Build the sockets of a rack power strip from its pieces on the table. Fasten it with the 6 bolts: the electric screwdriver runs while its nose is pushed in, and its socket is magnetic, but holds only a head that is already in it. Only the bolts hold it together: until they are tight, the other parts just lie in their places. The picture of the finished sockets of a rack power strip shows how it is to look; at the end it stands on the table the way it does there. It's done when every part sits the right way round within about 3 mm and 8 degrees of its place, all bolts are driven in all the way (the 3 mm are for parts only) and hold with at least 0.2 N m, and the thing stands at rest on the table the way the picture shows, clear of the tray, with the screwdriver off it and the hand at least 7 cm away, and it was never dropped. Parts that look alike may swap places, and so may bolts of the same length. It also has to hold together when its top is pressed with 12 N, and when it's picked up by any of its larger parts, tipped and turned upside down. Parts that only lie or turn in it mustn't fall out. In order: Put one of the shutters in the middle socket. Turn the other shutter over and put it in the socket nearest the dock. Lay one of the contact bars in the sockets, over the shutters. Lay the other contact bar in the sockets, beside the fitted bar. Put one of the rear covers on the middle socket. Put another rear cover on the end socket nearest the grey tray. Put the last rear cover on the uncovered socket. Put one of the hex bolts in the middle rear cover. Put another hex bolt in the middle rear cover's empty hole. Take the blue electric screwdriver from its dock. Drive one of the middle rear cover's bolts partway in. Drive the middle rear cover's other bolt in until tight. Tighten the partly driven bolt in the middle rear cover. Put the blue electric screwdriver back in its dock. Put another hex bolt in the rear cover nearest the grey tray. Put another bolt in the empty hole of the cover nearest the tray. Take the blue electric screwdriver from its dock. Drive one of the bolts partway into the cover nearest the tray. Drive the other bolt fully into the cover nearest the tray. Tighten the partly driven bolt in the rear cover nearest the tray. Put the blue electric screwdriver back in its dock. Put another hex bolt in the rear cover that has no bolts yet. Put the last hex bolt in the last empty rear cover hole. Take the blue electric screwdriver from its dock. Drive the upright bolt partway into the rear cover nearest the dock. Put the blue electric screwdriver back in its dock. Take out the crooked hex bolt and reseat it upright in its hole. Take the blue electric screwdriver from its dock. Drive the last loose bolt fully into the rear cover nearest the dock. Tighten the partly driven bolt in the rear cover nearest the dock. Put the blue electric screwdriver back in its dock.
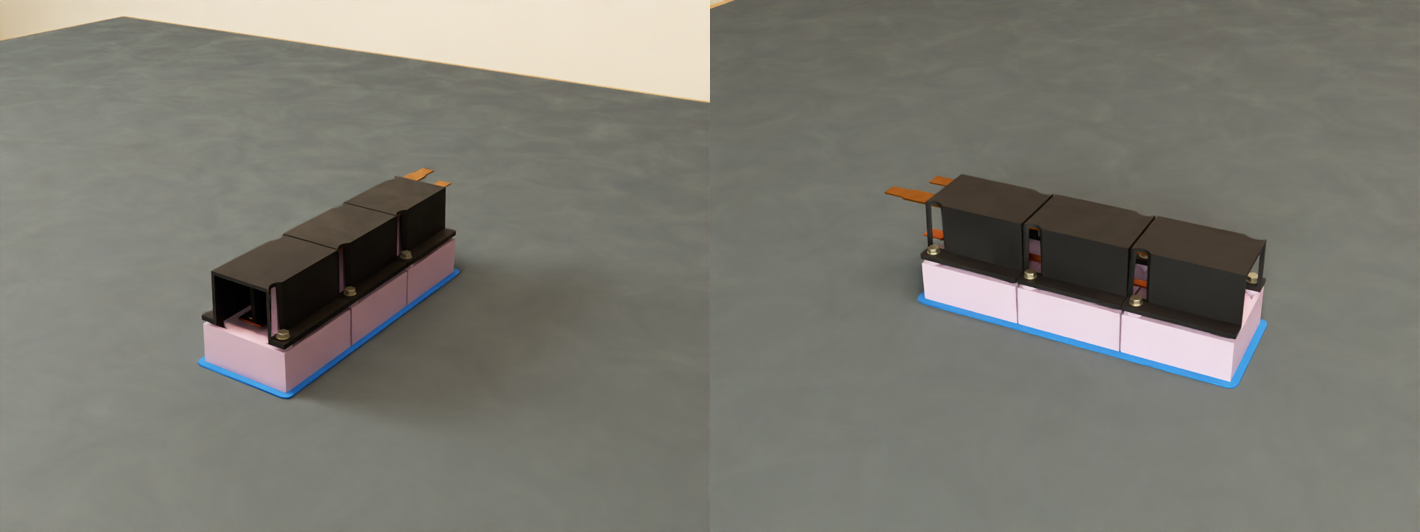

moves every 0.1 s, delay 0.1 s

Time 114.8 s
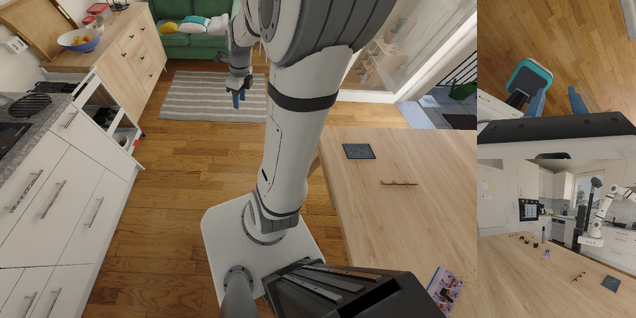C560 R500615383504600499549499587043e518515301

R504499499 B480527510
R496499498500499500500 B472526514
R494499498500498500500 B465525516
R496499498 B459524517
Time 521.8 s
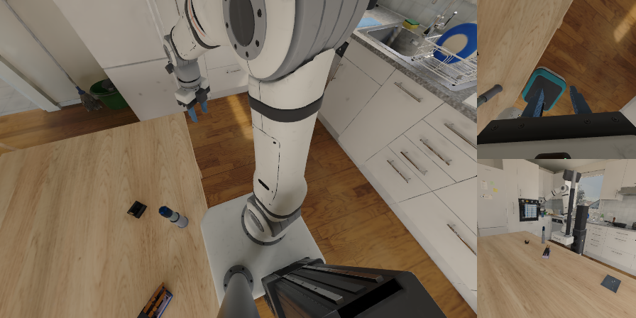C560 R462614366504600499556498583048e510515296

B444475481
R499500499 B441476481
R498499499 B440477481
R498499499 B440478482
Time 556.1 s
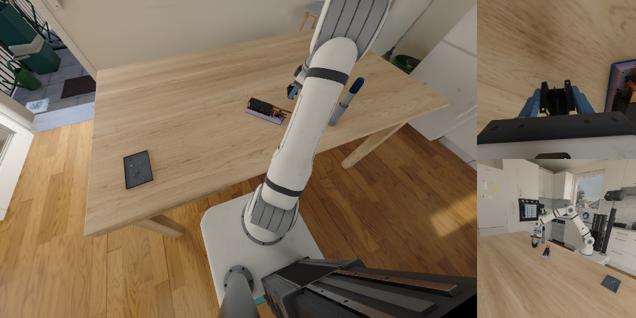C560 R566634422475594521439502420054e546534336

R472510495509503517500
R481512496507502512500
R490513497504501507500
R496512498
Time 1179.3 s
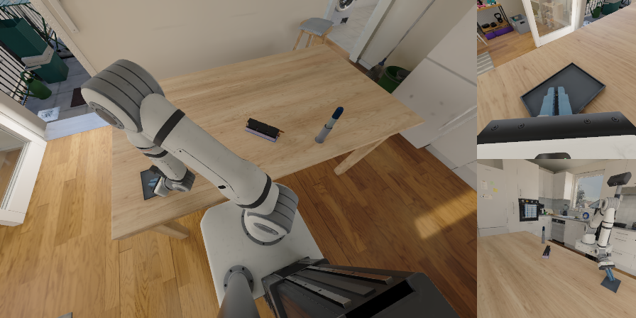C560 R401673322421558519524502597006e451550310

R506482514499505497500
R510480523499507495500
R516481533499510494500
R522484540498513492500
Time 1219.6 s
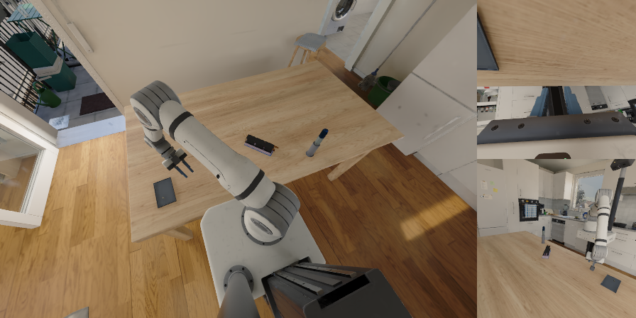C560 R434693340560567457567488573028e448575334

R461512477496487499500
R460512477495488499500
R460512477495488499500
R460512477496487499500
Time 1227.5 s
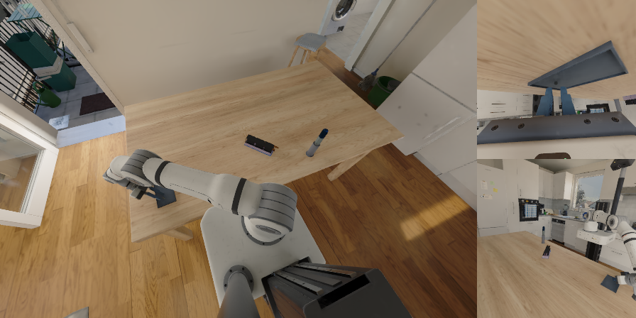C560 R399710317576560475533498595014e427614309

hold
hold
hold
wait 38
R500503500
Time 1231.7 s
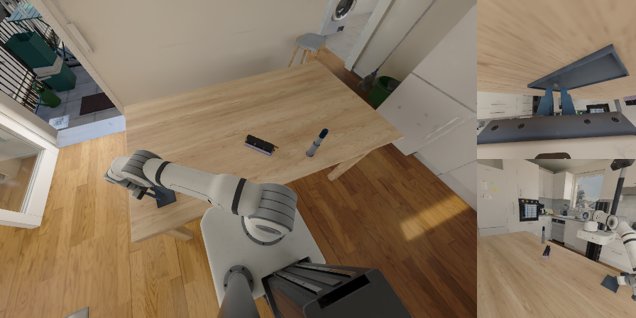C560 R400711317576560475533498595014e427615309

R501506500
R501506500
hold
hold
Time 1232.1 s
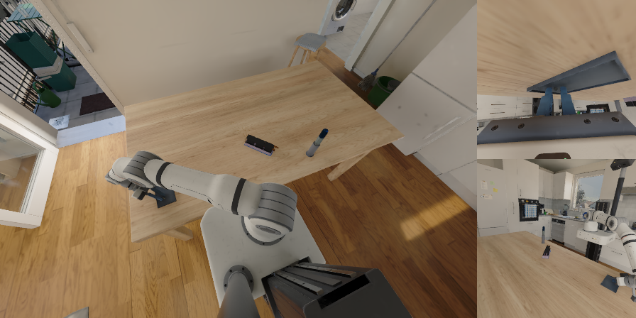C560 R400712317576560475533498595014e427617309

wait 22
R500500500
R500499500499500500500
R500498500
hold
hold
hold
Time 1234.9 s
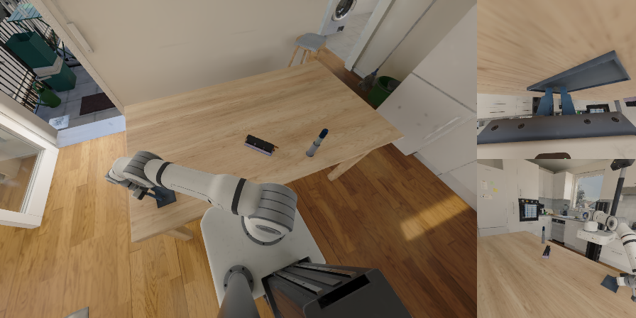C560 R400712317576560475533499595014e427617309

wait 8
R500500499500500500495
hold
R500500500500500500495
R500500500500500500497
hold
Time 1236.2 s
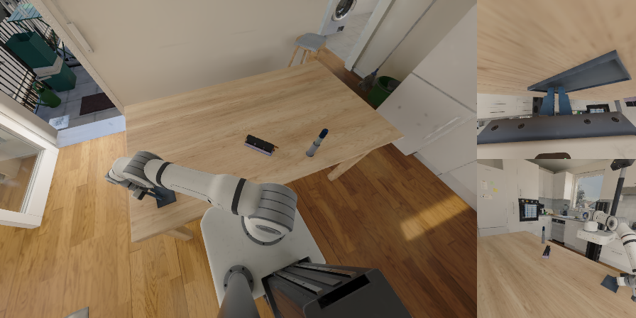C560 R400712317576560475533499595007e427617309

hold
R500500500500500500497
hold
R500500500500500500504
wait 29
R500499500
R500497500
R501493501
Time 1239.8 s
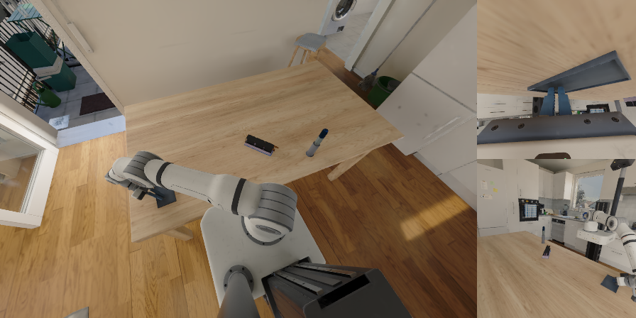C560 R400712317576559475533499595006e427617309

R503489502500501501500
R508488506500504502500
R516490511500508504500
R524493517500513506500
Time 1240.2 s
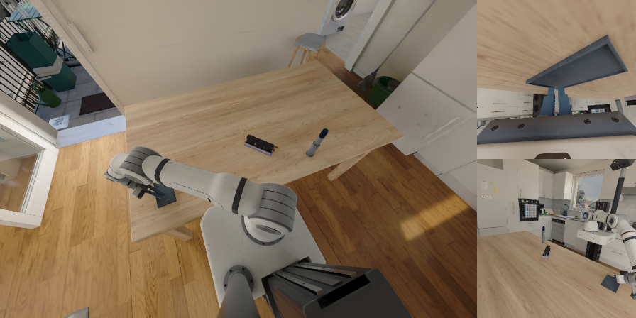C560 R401708318575561473535499594006e427610311

R531495522501517508500
R535497525503519509500
R537497527505520510500
R538497527506521510500
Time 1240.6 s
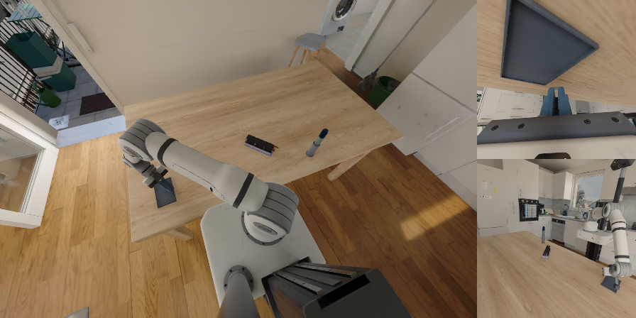C560 R414706327560569459555502583006e435593323

R538497528507522509500
R538497528508522508500
R538497529509522507500
R539497529510521507500
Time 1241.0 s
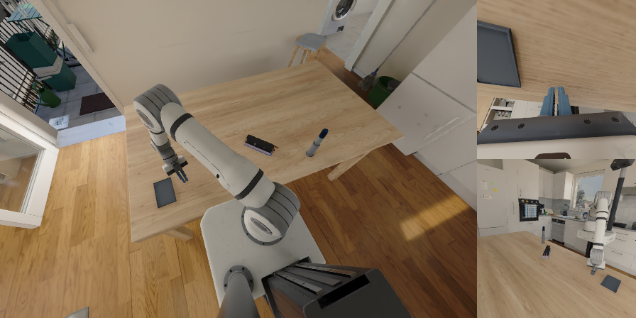C560 R430705339535580451578504562006e449576337

R540498528510521506500
R541499527511521505500
R542499527512521503500
R543498526513520502500
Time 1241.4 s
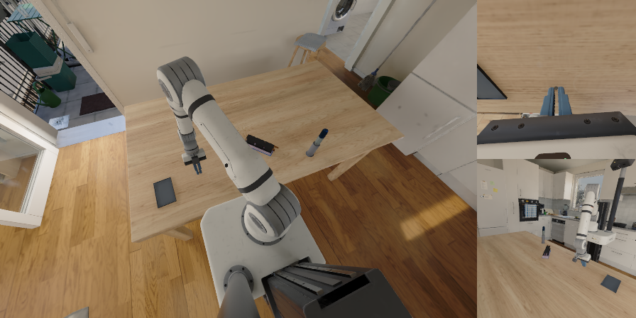C560 R447704351512589456593505535006e466565346

R544497525513519502500
R545498524513517501500
R546499523514516499500
R547499522514514498500
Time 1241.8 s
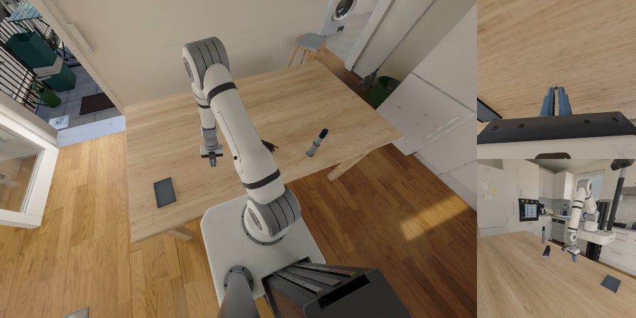C560 R467703362498596472600505509006e482557352

R547498521514513498500
R548497521514513498500
R548497520515512496500
R548498518515512495500
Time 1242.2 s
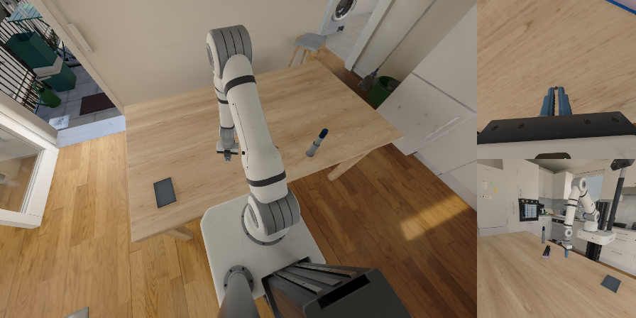C560 R487702371496600492599503488006e496553354

R547499517515512495500
R550499515515512495500
R551497515516512494500
R551495515516512493500
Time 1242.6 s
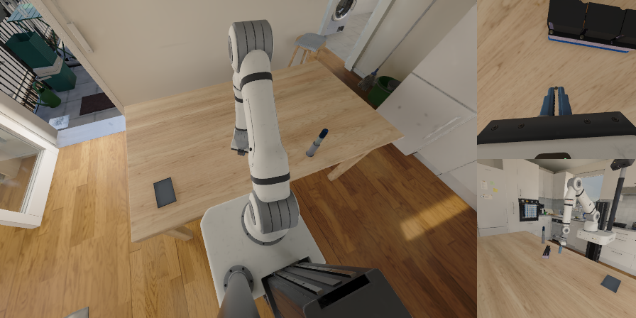C560 R508700378503599514596501471006e508551356

R550495515515512492500
R543498513513511493500
R531503511510508495500
R519507508506505496500
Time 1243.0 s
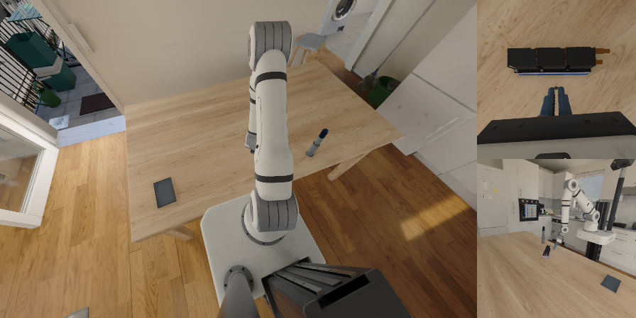C560 R528698384516593533589500455006e519553359

R510509506503503498500
R504509503
R502507501
R500504500
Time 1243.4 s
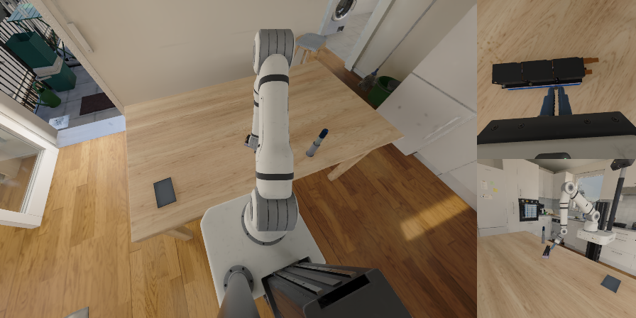C560 R534701386521590538587500450006e521558362

hold
hold
R500500500
hold
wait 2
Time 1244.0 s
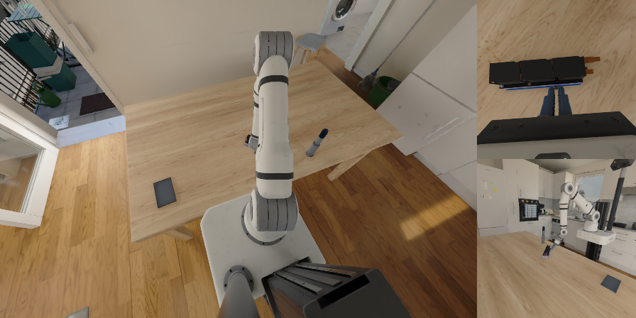C560 R534703386521590537587500451006e522559363

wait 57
R501500501
R504501504501500500500
R506503507
R505502506501500500500
R503501502501500500500
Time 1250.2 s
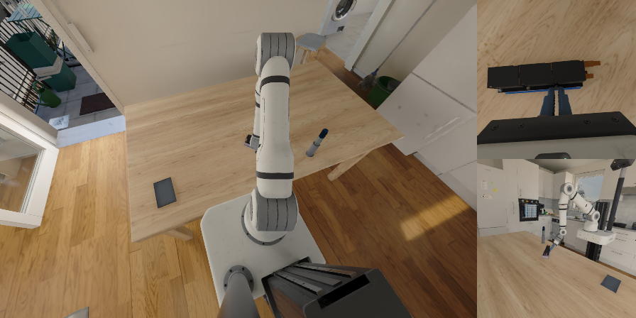C560 R536703389521590538587501451006e523560363

hold
hold
hold
hold
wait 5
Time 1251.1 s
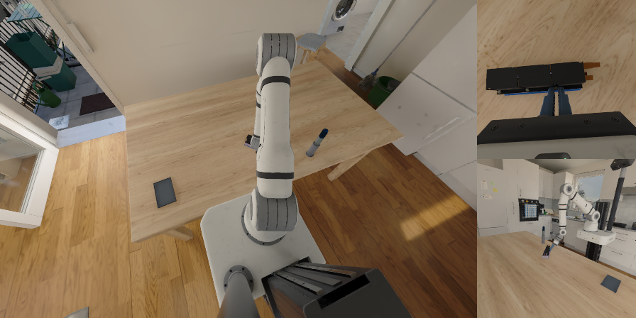C560 R536703389521590539587501451006e524560364

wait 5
R500499500499500500500
R500499500498500500500
hold
hold
R500500501
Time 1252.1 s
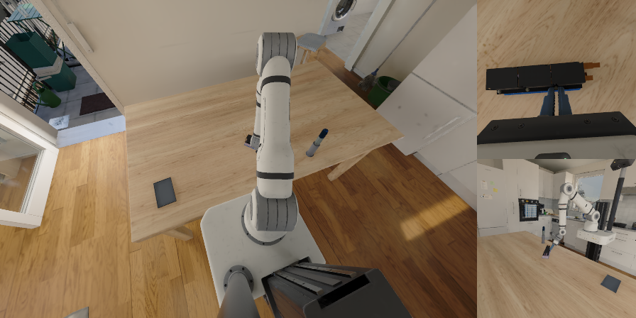C560 R536703389521590537587500451006e524560363

hold
R500500500
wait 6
R500501500
R500503500
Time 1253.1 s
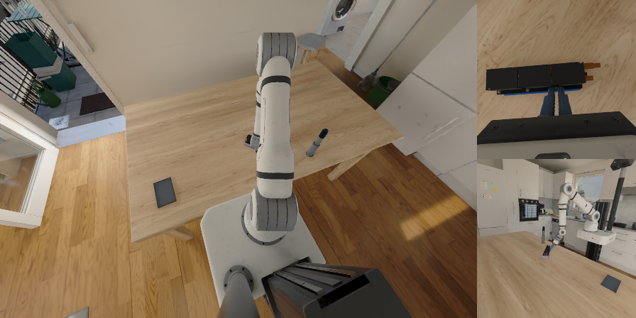C560 R536703389521590537587500451006e524560363

R500504500
R500503500
hold
hold
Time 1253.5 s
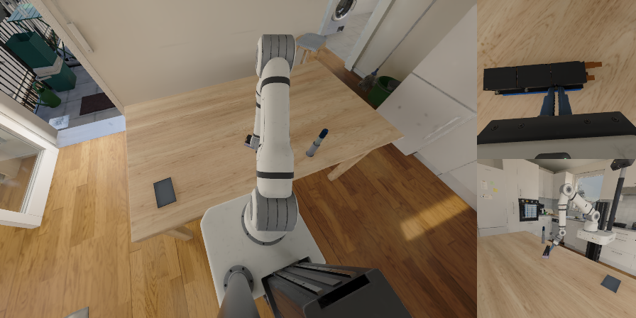C560 R536705389521590537587500451006e524561364

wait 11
R500502500
R500503500
hold
hold
hold
hold
hold
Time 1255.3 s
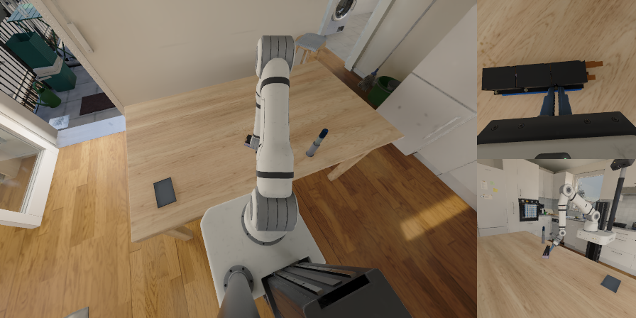C560 R536705389521590538587500451006e524562365

hold
hold
hold
hold
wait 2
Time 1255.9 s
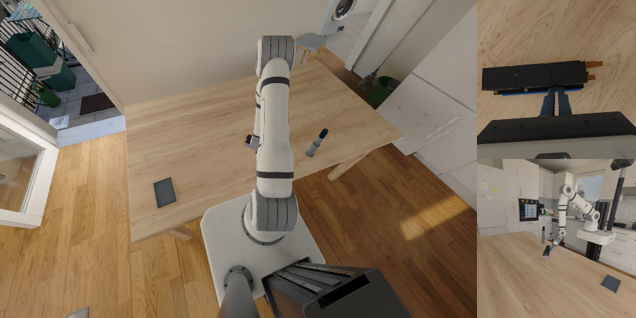C560 R536705389521590538587500451006e524562365

hold
hold
R500501500502500499500
R500501500505500497500
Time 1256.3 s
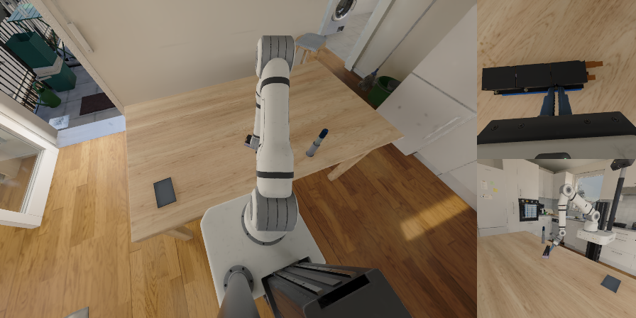C560 R536705389521590538587500451006e524562365

R500501500506500497500
hold
hold
hold
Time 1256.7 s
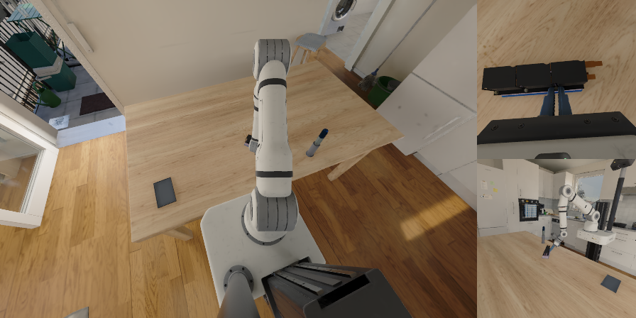C560 R536706389524587543587501450006e522564366

hold
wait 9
R500501500499500502500
R500501500498500503500
hold
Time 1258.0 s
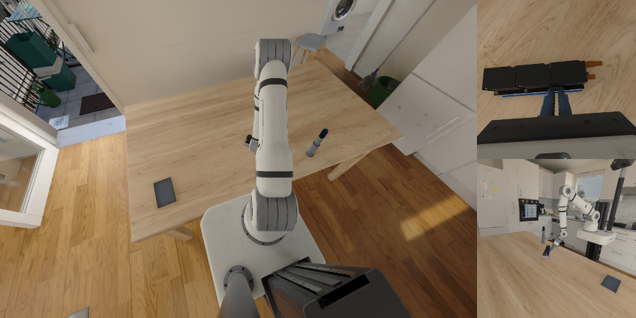C560 R536706389523588543587502450006e522564366

hold
hold
hold
hold
hold
hold
hold
hold
hold
hold
hold
hold
hold
R500500500
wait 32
